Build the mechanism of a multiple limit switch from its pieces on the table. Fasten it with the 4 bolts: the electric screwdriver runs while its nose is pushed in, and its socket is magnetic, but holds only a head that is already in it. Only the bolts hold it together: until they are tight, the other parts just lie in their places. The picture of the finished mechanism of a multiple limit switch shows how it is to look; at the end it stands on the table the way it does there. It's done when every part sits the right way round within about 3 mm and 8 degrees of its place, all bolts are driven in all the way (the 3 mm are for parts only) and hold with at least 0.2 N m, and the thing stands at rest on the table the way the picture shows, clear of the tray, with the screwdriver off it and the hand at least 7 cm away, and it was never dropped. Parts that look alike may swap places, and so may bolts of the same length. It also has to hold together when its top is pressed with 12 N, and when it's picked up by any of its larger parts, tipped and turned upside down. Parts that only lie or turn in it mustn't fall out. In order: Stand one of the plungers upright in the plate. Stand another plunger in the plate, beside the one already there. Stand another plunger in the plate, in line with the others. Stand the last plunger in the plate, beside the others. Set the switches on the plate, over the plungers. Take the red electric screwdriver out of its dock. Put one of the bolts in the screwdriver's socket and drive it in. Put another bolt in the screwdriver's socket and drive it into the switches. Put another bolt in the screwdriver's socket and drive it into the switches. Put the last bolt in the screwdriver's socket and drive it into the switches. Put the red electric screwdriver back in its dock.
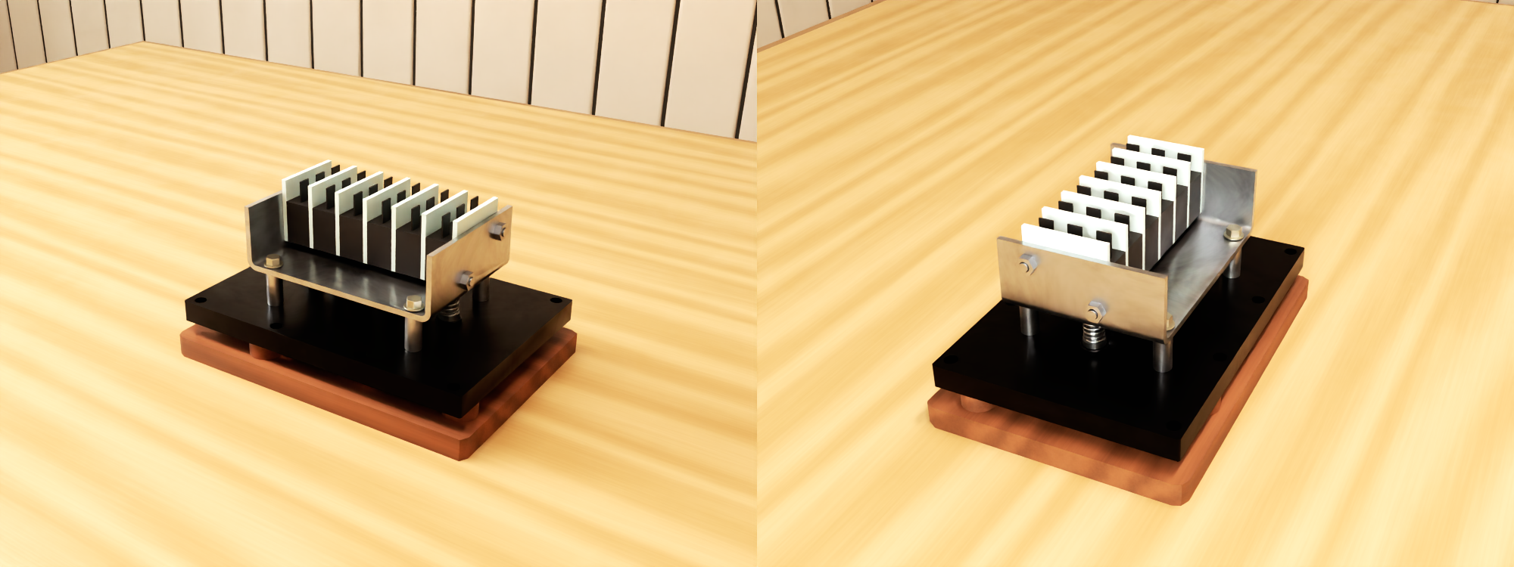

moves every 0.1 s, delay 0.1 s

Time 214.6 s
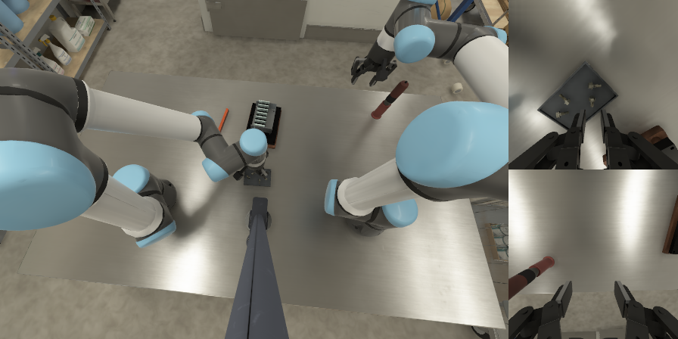C569 R606648397499600500401499512060 L499696327502599511433493574022

R549489505500499499500
R549489506
R550492506499499499500
R549495505
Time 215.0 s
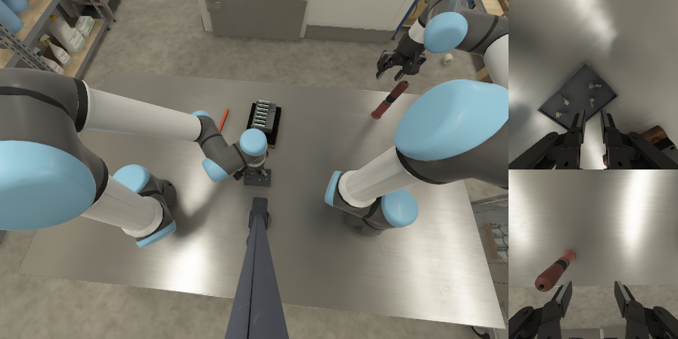C569 R627644399499600500401499511060 L499696327502599511433493574022

R543499505500499500500
R537502504
R528504502500500499500
R520504502
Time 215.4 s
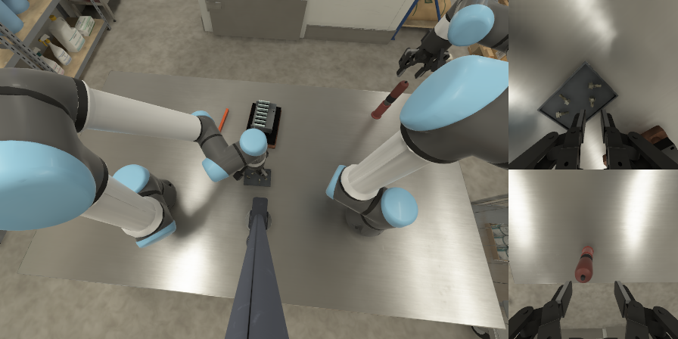C569 R643644401498600500400498510060 L499696327502599511433493574022

R512503502
hold
hold
hold
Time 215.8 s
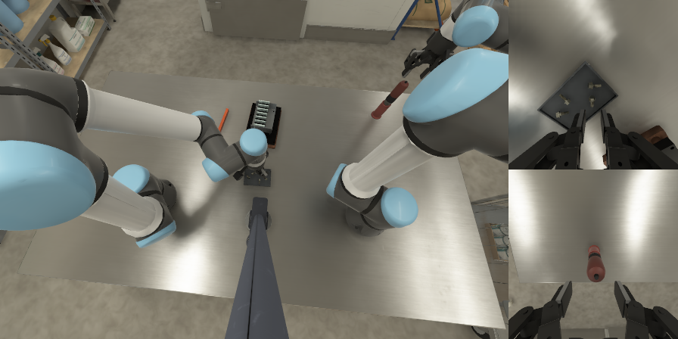C569 R647645401499600500400499510060 L499696327502599511433493574022

R500500500
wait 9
R499504500500500500496
R498513499
R497522499
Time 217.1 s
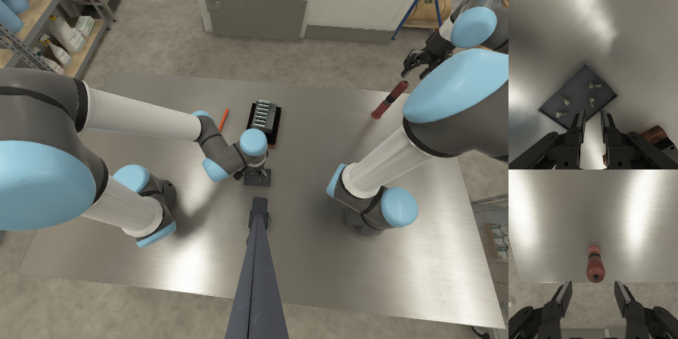C569 R646647401499600500400499510056 L499696327502599511433493574022

R498527500
R499528500
R499528500
R499525500
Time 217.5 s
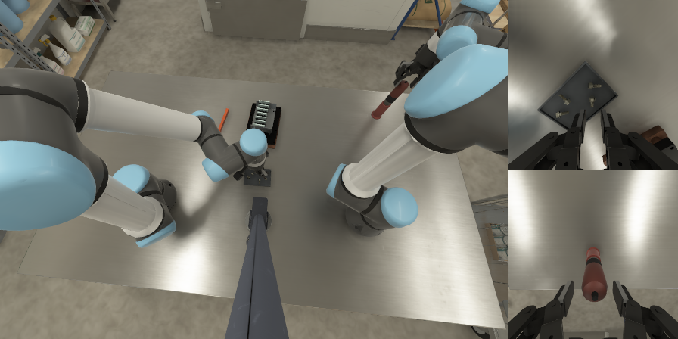C569 R645659401499600500400499510056 L499696327502599511433493574022

R500519500
R501512500
R500506499
R500502500500500500460
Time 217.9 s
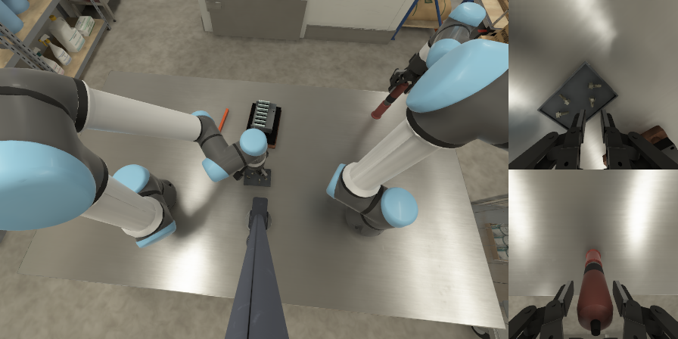C569 R646665401499600500400499510056 L499696327502599511433493574022

R500500500500500500460
R500500500500500500460
R500500500500500500490
R500500500500500500490
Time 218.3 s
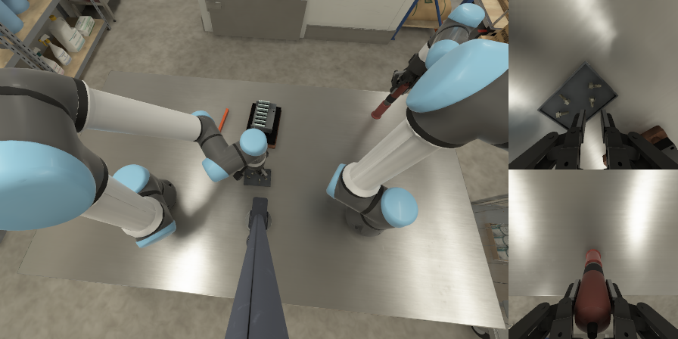C569 R646665401499600500400499510036 L499696327502599511433493574022

R500500500500500500490
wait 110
L500500500500500500488
L500502500
L500504499
L500505499
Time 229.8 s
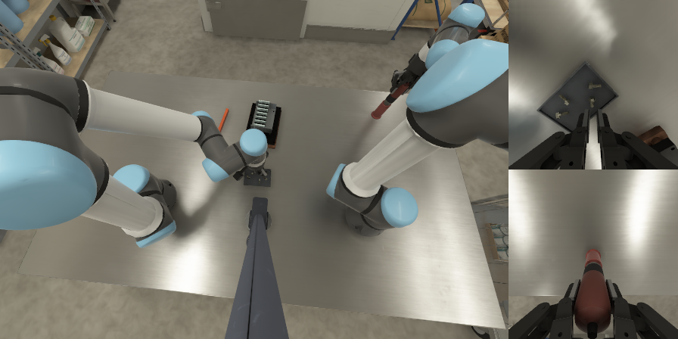C569 R646665401499600500400499510036 L499697327502599511433493574010

L500505499
L500506500
L499506500
L499506500
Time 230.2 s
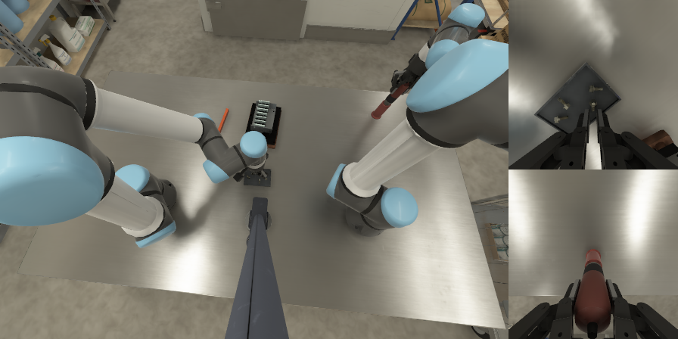C569 R646665401499600500400499510036 L499699327502599511433493574010

L500506500
L500506500
L500504500
L500502500500500500490
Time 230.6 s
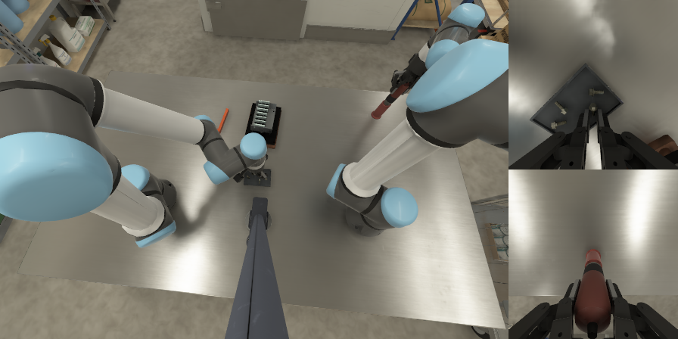C569 R646665401499600500400499510036 L499701327502599511433493574010

hold
L500500500
hold
hold
